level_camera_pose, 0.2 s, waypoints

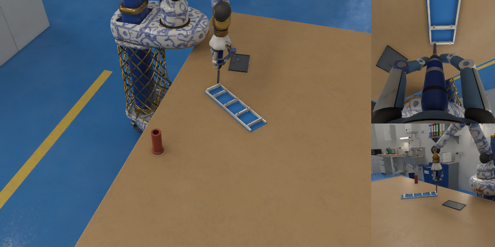R 140 917 1304, 1 100 4, -100 2 -4, 20, tips 0 -17 146, 22 10 146, -10 8 145. Base. Camera 1056, -1 71 71, 100 1 0
R535729576501600504400502496020t500500500i500500500m500500500 B500500500

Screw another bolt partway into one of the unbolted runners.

R535729576501600504400501496021t501527483i461480471m534484470
